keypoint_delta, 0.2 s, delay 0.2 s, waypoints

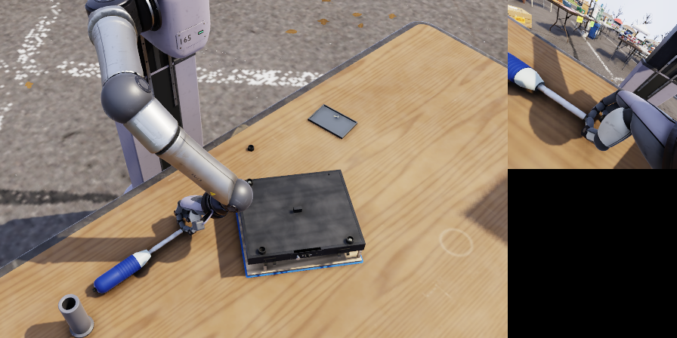R -149 1015 670, -28 93 -25, -66 0 75, 0, tips 15 33 90, 16 44 91, 6 37 55, -9 35 50. Base. Camera 1788, 1 77 64, 100 -1 0

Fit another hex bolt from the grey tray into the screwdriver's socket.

R499498501498500502498500502t500503499i501497499r500500500 B500500500
